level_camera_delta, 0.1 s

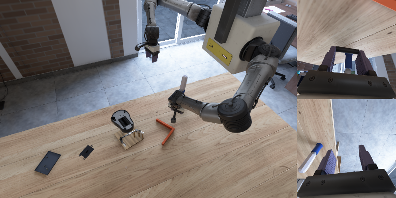R 33 682 1001, 0 100 0, -58 0 82, 58. L 196 844 699, 19 91 36, -88 0 47, 51. Base. Camera 1701, 1 73 68, 100 -2 0

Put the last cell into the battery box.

R501500500500500500500 L465463482494507503490 B500500500
